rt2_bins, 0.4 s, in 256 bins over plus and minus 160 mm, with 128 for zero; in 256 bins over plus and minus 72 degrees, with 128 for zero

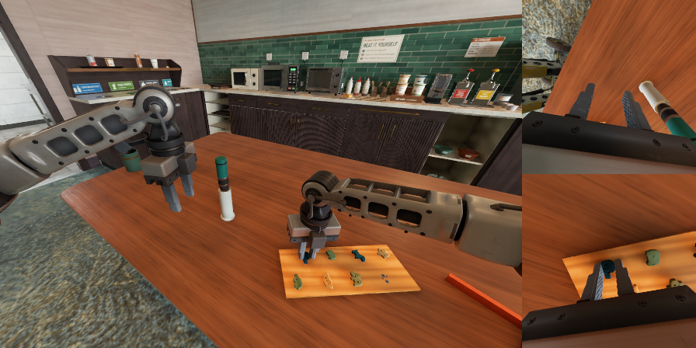R 453 35 23, 0 1 -100, 43 -90 -1, 20. L 369 329 181, 0 0 -100, 98 18 0, 46. Base. Head 22 31. Camera 124 33 446, 80 32 -51, 37 -93 0

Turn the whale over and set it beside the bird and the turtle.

0 128 128 128 128 128 128 177 128 128 128 128 128 128 149 128 128 128 128 128
